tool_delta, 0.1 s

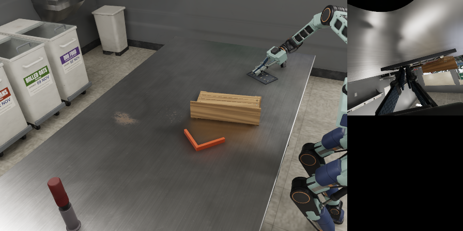R 419 838 1513, -81 39 -45, 49 0 -87, 6. Base. Camera 859, -4 59 80, 100 6 0

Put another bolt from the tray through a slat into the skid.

R497500499500500500494 B500500500
